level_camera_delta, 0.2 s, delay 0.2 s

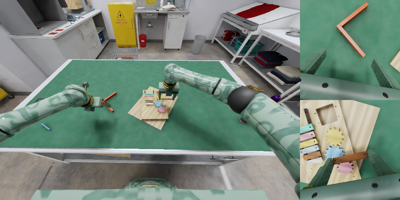R 107 487 429, 1 100 9, 100 -1 -4, 77. L -303 485 365, 1 90 44, 100 0 -3, 102. Base. Head 0 50. Camera 580, 0 76 65, 100 0 0

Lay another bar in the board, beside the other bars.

R431504564562496499490 L500500500500500500500 B500500500
